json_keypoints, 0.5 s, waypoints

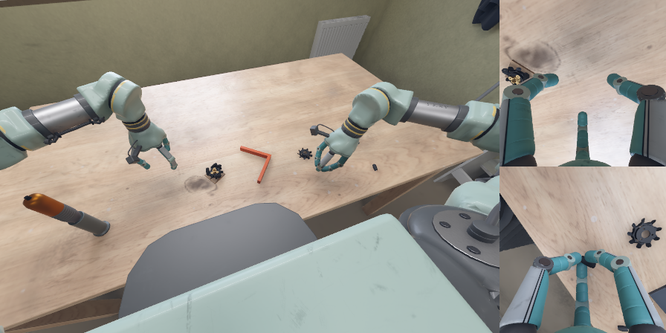R 338 -364 841, -3 29 -96, 44 -85 -27, 8, tips 0 -11 145, 12 5 146, -11 5 146. L 528 134 858, -1 0 -100, -16 99 0, 83, tips 0 50 147, 43 -25 146, -43 -25 146. Base. Camera 94 -25 1329, 54 -19 -82, -33 -94 0
{"right": {"points": [340.8, -398.8, 955.8, 331.6, -352.2, 844.8, 343.9, -376.0, 837.3], "thumb": [0.0, -10.9, 144.7], "index": [11.8, 5.3, 145.5], "middle": [-11.0, 4.6, 145.7]}, "left": {"points": [529.4, 133.7, 977.7, 520.1, 184.5, 857.8, 536.6, 82.7, 857.7], "thumb": [0.0, 49.7, 146.7], "index": [42.8, -24.5, 146.2], "middle": [-42.8, -25.0, 146.4]}, "base": [0.0, 0.0, 0.000]}

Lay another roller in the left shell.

{"right": {"points": [417.0, -258.2, 931.8, 403.5, -168.9, 852.1, 414.8, -180.2, 840.1], "thumb": [0.0, -9.6, 143.6], "index": [3.9, 3.9, 141.8], "middle": [-3.1, 3.2, 142.4]}, "left": {"points": [529.2, 133.8, 977.9, 520.0, 184.2, 857.9, 536.4, 83.1, 857.9], "thumb": [0.0, 49.9, 146.7], "index": [43.1, -24.8, 146.2], "middle": [-43.4, -24.6, 146.3]}, "base": [0.0, -0.2, 0.000]}
